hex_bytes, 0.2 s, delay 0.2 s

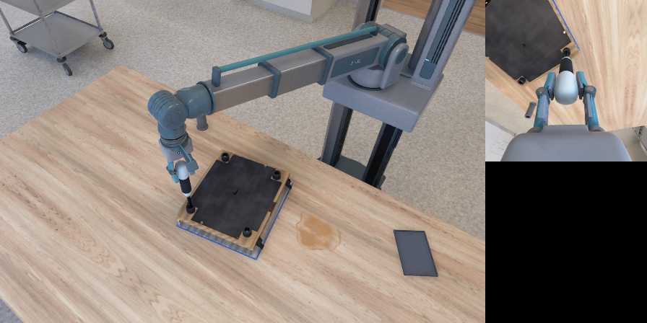R -177 782 635, 1 100 0, -83 1 -56, 36. Base. Camera 1032, -1 76 65, 100 2 0

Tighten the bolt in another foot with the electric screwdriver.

8027FD817800800800FFF800800800
